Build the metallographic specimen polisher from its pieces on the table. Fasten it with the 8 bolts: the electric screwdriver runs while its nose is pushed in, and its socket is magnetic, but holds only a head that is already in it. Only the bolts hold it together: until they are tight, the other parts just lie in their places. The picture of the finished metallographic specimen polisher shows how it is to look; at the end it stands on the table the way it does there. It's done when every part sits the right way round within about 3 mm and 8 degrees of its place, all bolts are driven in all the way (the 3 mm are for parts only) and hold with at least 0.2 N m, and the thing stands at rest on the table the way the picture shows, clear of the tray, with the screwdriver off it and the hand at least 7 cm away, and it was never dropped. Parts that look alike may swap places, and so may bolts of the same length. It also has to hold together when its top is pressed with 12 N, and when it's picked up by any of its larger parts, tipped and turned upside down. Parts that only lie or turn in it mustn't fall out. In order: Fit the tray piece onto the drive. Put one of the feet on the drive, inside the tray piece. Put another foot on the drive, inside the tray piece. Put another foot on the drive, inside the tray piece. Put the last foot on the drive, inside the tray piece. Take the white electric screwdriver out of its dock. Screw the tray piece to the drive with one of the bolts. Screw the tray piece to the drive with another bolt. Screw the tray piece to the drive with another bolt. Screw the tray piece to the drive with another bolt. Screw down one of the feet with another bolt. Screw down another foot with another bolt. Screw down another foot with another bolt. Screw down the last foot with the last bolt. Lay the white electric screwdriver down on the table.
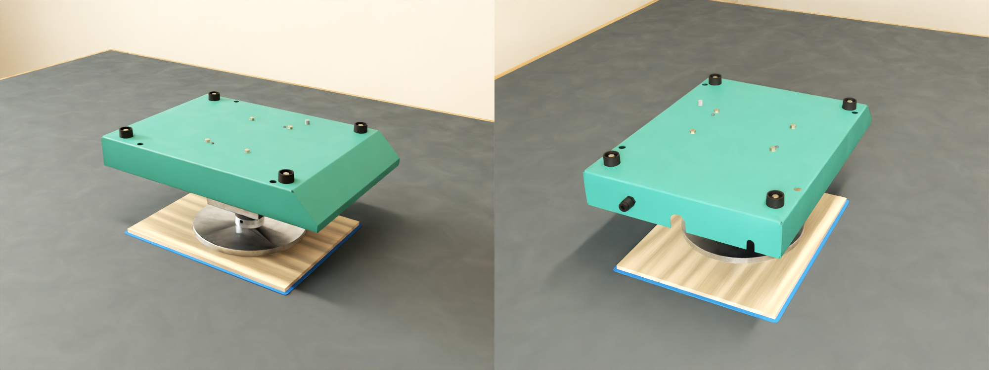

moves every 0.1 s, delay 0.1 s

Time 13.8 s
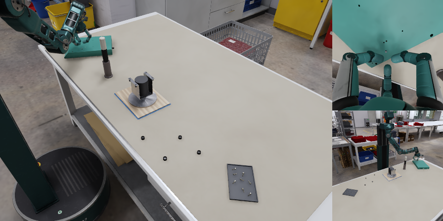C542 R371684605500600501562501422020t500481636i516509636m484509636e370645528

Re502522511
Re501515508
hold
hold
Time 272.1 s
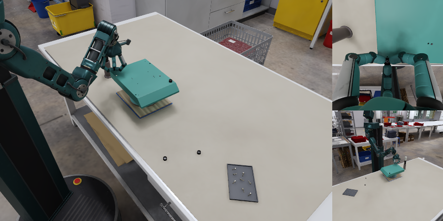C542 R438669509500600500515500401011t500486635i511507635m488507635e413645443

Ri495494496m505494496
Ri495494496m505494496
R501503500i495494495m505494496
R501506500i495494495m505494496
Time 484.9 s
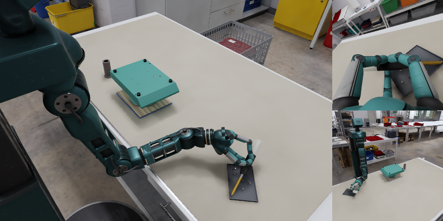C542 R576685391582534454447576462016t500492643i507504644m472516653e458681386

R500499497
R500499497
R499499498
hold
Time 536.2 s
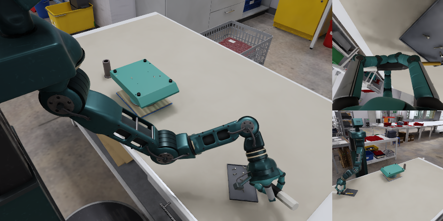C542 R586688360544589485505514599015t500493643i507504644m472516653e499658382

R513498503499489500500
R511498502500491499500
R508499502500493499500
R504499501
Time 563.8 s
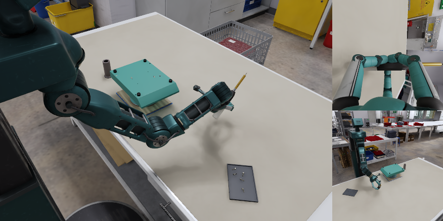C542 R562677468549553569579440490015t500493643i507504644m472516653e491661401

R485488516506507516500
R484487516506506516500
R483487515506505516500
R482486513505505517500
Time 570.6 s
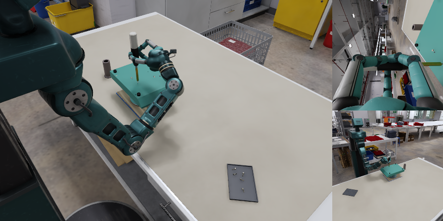C542 R470632489425505566471587461015t500493643i507504644m472516653e465675404

R499502501
R499502500
hold
R500501499
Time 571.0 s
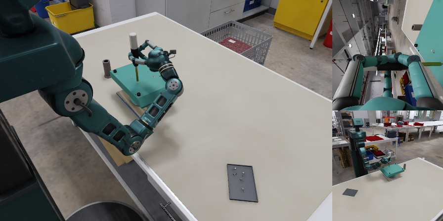C542 R470633489425505566471587461015t500493643i507504644m472516653e465675404

hold
R500501500
R500501500
R500502500
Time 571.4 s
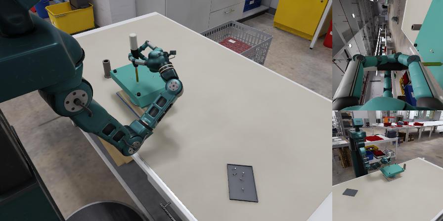C542 R470634489425505566471587461015t500493643i507504644m472516653e465675404

R501502500
R501502499
R500502499
hold
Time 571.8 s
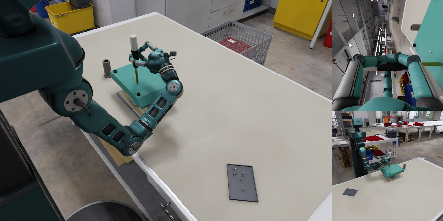C542 R470635489425505566471587461015t500493642i507504644m472516653e464676404

R500501500
hold
hold
hold
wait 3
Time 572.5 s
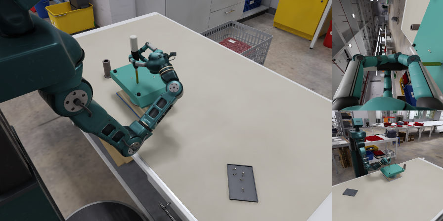C542 R470635489425505566471587461015t500493642i506504644m472516653e464676403

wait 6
R500501500
R500503500
R500504500
R500505501
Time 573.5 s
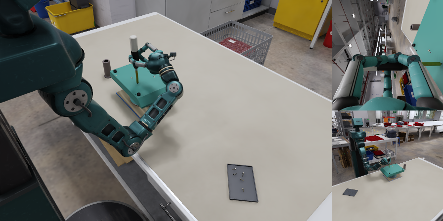C542 R470636489425505566471587461015t500493643i506504644m472516653e464676403

R500505501
R500505501
hold
hold
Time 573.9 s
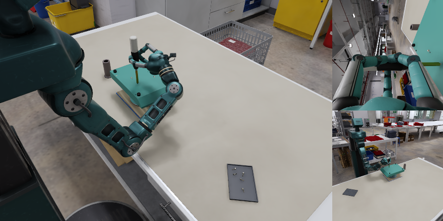C542 R470636489425504566471587461015t500493643i506504644m472516653e464676403

hold
hold
hold
hold
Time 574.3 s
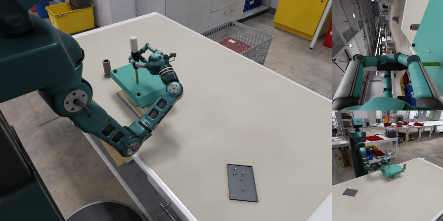C542 R470636489425504566471587461015t500493643i506504644m472516653e464676403

R500504501
hold
R500504500
hold
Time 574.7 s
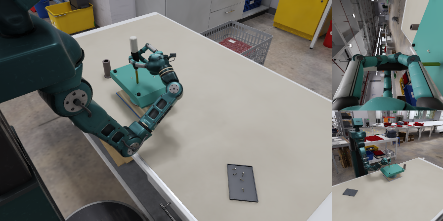C542 R470636489425504566471587461015t500493643i506504644m472516653e464676403

hold
R500504501
hold
hold
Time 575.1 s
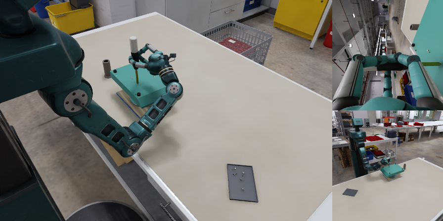C542 R470637489425504566471587461015t500493643i506504644m472516653e464676403

hold
hold
hold
R501504500
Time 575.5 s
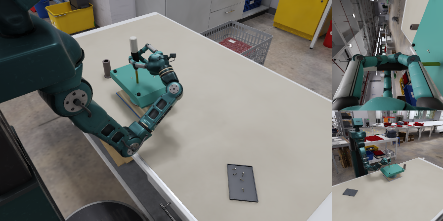C542 R470637489425504566471587461015t500493643i506504644m472516653e464676403

hold
hold
R500504501
hold
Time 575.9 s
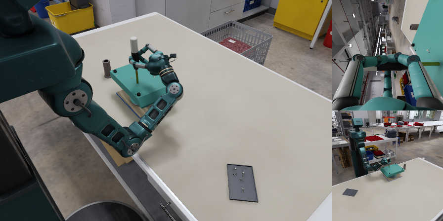C542 R470637489425504566471587461015t500493643i506504644m472516653e464676403

hold
R500504501
hold
R500504501
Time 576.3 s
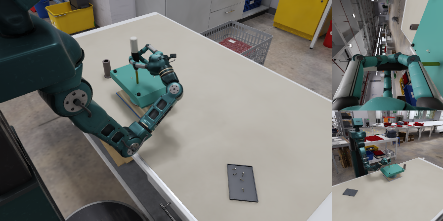C542 R470637489425504566471587461015t500493643i506504644m472516653e464676403

hold
hold
R500504500
hold
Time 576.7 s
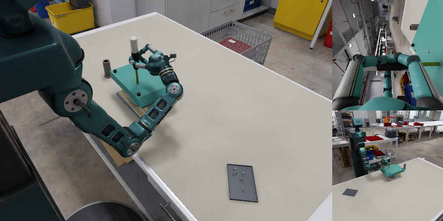C542 R470637489425504566471587461015t500493643i506504644m472516653e464676403

R500505501
hold
hold
hold
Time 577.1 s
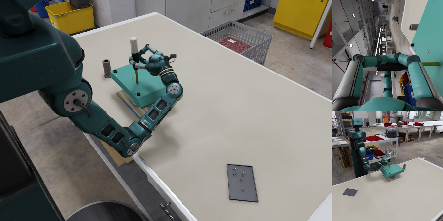C542 R470637489425504566471587461015t500493643i506504644m472516653e464676403

hold
R500504500
hold
R499504501
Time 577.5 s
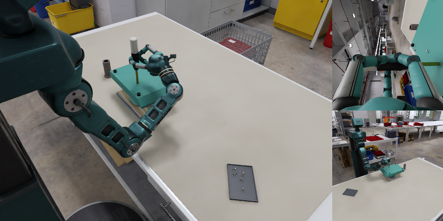C542 R470637489425504566471587461015t500493643i506504644m472516653e464676403

hold
R500504501
hold
R500504501
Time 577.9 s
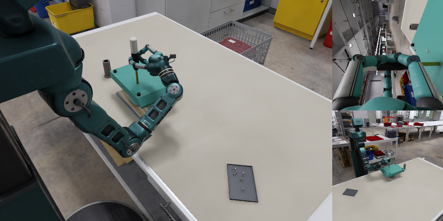C542 R470638489424504565471587461015t500492643i506504645m472516652e464676403

hold
hold
hold
hold
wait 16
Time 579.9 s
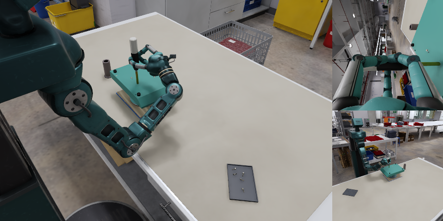C542 R470638489425504566471587461015t500492643i506504644m472516652e463676403

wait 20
R500502501
R500499501
R501495501
R502490500
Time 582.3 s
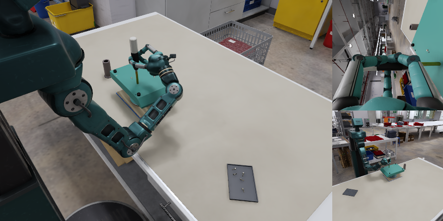C542 R470637489425504566471587461015t500492643i506504644m472516652e464676403

R506484496500501498500
R512478489501503496500
R519480483502505493500
R525486479502506491500
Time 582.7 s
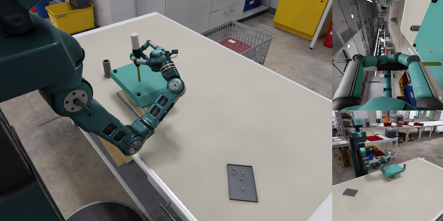C542 R473631487427507567473588461015t500493643i506504644m472516652e467675404

R530494475502507488500
R534501471502509486500
R535506467501510485500
R534511465500510485500
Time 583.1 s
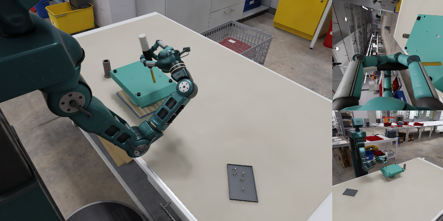C542 R486629477437517576485593467015t500493643i506504644m472516652e473673400

R533516465500510486500
R533521467499510486500
R531524468498509486500
R529526467498509486500
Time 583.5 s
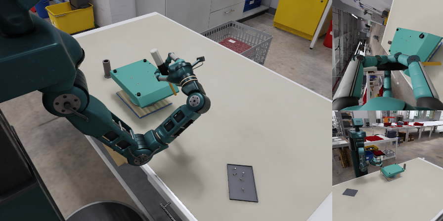C542 R501636462455529584501595468015t500493643i506504644m472516652e476674391

R528527467498510487500
R527527467498510487500
R526527465497510487500
R524527464497510488500
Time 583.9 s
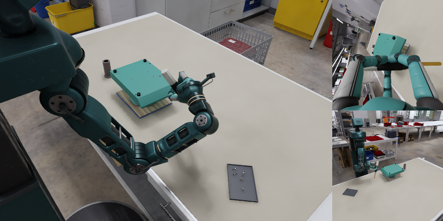C542 R514648448475538589515592464015t500493643i506504644m472516652e475675383

R523527464496510488500
R522527464496510488500
R521526463496510487500
R520524461496510487500
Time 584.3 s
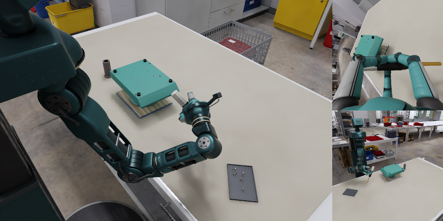C542 R526660432496545589526587457015t500493643i506504644m472516653e472677376

R520523460495511488500
R519523461495511489500
R517523465495509489500
R515523470496508491500
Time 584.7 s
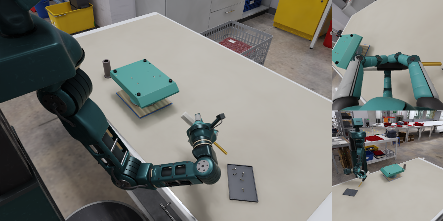C542 R535671415520549585533578447015t500493643i506504644m472516653e469678370

R511521477497506493500
R508517484498504495500m540477473
R505513491498503497500
R502508496
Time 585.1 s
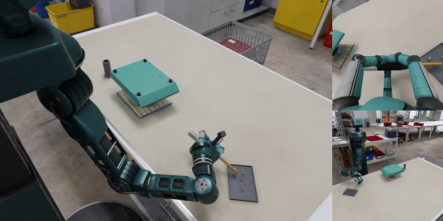C542 R541680404533549581537572441015t500493643i506504644m472516652e467678368

R500504499
R500501500
R500500500t500506497
hold
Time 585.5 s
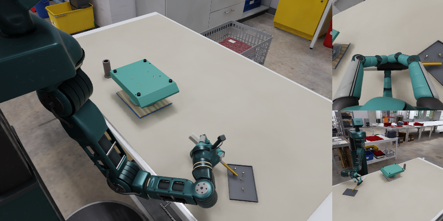C542 R541683403534550580537571440015t500493643i506504644m472516652e466678368

hold
Rt500505497m540477474
hold
hold
Ri486492489
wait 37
R501499499
R502499498
R504500497
R504502496
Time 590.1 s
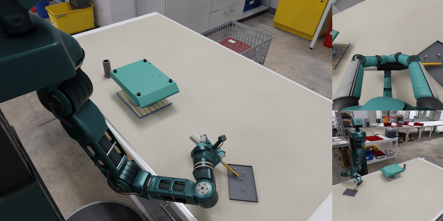C542 R542683403534550580537571440015t500493643i506504644m472516653e467678367

R503504497
R501503499
R500502499
R501501499
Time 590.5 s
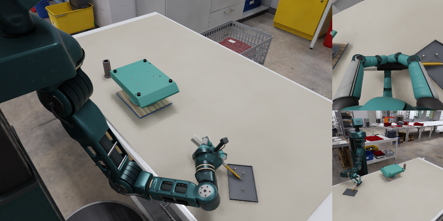C542 R543684402534550580537571440015t500493643i506504644m472516653e468678367

R502500498
hold
R501500499
R502500498
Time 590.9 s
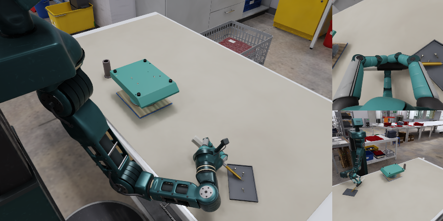C542 R544685401534550580537571440015t500493643i506504644m472516653e469677366

R504500497
R507500496
R509500495
R510499493
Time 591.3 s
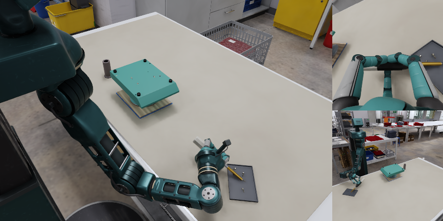C542 R546685400534550580537571440015t500493643i506504644m472516653e471676366

R510499493
R510499493t500505498
R508499495
R506499496
